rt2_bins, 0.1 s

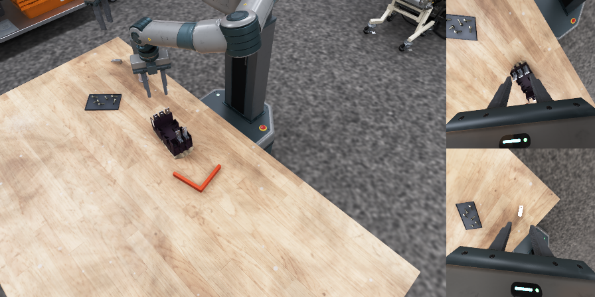R 457 -344 220, -1 0 -100, -86 -50 1, 50. L 554 149 206, 0 0 -100, -86 50 0, 50. Base. Camera 1005 968 1083, -41 -42 -81, -72 70 0

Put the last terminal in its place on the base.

0 128 128 111 128 128 128 155 128 128 128 128 128 128 155 128 128 128
